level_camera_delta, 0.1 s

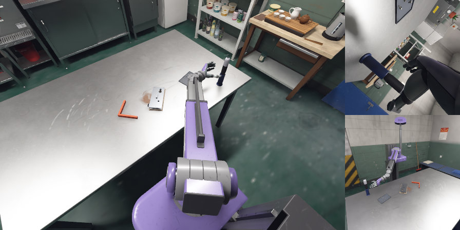R 304 749 890, 98 10 18, -19 14 97, 93, tips 15 -11 122, 21 104 119, 4 105 123, -12 105 119, -28 102 98. Base. Head -38 55. Camera 894, 0 82 57, 100 0 0

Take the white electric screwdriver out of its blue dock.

R506501501500500500500t500501501i500500500m500500500r500500500l500500500 B500500500
